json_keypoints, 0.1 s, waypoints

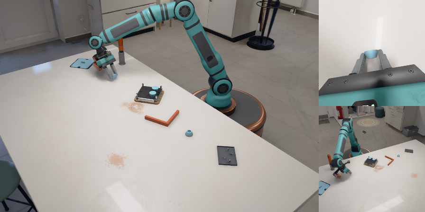R 783 -37 787, -31 40 -86, 79 61 0, 37. Base. Camera 948 1628 1691, -22 -79 -57, -96 27 0
{"arm": {"points": [820.8, -85.3, 890.1, 760.7, -54.8, 786.8, 805.7, -19.8, 786.7]}, "base": [0.0, 0.0, 0.000]}

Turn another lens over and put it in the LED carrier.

{"arm": {"points": [820.2, -85.4, 885.8, 762.7, -53.0, 782.5, 802.6, -21.9, 782.4]}, "base": [0.3, -1.0, 0.000]}
